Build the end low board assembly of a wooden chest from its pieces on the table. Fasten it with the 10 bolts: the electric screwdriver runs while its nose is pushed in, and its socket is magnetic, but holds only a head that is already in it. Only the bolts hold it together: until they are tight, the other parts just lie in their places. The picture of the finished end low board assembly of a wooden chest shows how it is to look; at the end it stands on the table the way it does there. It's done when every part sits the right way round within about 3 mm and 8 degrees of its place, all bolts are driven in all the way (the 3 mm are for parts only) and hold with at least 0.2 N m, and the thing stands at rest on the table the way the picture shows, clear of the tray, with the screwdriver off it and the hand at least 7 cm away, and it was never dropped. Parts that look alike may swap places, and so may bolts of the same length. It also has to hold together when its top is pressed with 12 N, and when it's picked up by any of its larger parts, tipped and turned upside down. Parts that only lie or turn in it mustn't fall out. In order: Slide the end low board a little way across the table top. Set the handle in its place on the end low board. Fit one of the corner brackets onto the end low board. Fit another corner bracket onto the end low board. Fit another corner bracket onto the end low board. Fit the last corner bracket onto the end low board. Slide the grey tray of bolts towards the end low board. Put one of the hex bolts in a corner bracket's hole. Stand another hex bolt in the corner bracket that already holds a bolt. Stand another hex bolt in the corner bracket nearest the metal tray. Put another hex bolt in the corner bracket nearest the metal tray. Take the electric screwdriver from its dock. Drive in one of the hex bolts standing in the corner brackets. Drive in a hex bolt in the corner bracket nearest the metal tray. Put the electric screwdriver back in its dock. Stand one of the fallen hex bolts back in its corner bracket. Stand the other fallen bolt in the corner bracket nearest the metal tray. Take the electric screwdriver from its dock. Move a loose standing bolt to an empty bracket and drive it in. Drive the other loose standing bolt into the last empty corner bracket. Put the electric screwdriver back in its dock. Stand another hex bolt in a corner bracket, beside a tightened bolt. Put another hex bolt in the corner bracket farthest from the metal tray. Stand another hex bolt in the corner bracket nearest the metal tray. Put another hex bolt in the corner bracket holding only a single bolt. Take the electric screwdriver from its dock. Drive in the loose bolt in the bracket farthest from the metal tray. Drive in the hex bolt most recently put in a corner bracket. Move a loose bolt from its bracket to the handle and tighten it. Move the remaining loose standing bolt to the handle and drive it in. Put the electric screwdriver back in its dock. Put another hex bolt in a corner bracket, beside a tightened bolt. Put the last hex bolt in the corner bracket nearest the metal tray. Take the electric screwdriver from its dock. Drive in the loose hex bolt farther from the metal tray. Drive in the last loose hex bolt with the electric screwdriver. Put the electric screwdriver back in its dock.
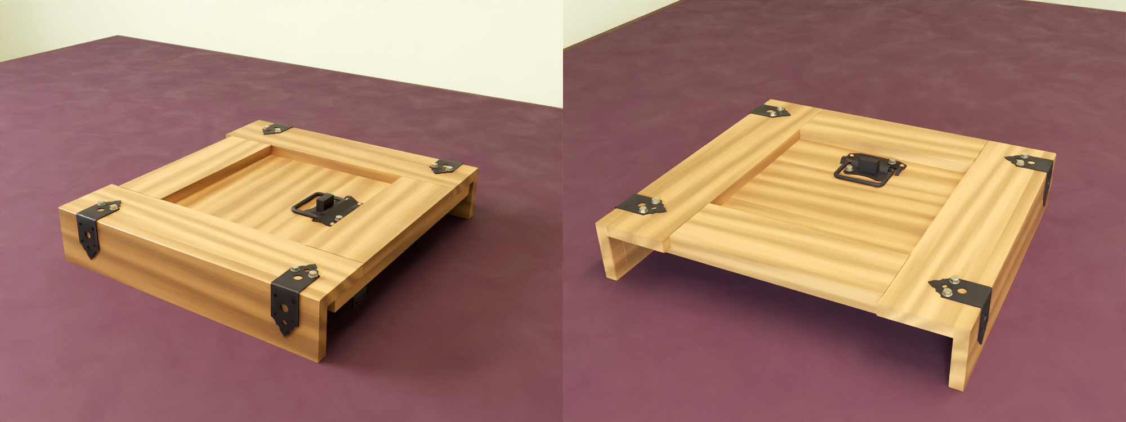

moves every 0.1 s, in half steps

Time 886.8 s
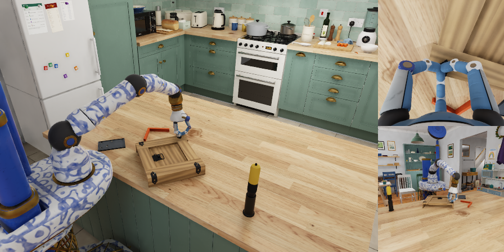C530 R486703576513598484402511485000t500491632i506504632m493503632e444606523

hold
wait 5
R497500500
hold
R500502500
Rm505497496
